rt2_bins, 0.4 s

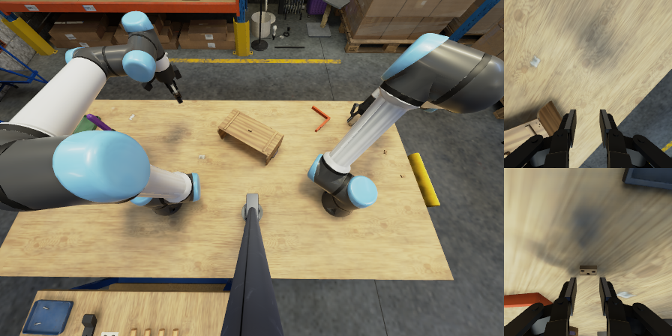R 523 -584 36, -27 41 -87, -83 -55 0, 30. L 480 343 260, 1 -1 -100, 82 57 0, 30. Camera -103 0 839, 38 0 -93, 1 -100 0

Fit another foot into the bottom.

0 127 129 124 128 128 128 166 128 128 128 128 128 128 165
